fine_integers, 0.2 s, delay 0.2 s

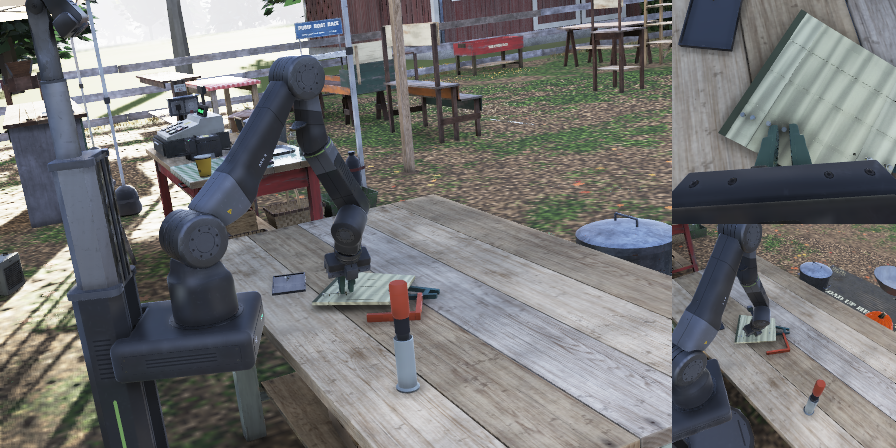R 371 297 45, -12 46 -88, 97 26 0, 13. Base. Camera 412 -1543 740, -3 96 -27, 99 -1 -11
37052,29678,4504,-16597,-21584,-4198,1319,0,0,0

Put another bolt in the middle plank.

33037,35179,6319,-18481,-21498,-3513,1319,-4,-5,0
